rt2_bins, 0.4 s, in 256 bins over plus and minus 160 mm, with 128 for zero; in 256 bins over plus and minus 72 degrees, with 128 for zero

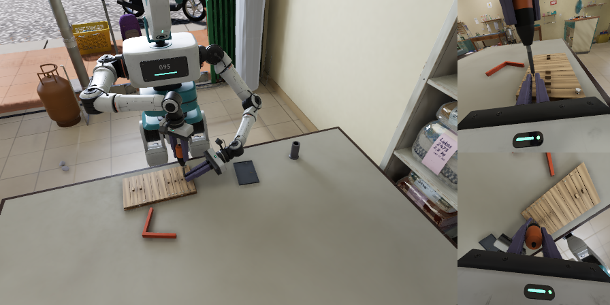R 477 -5 951, 0 0 -100, -70 -72 0, 37. L 474 8 818, 23 -94 -24, -97 -24 0, 10. Base. Camera 1398 -36 1761, -73 18 -66, 26 97 -2

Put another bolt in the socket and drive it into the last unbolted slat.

0 128 128 128 128 128 128 200 126 139 129 131 128 128 235 128 128 128
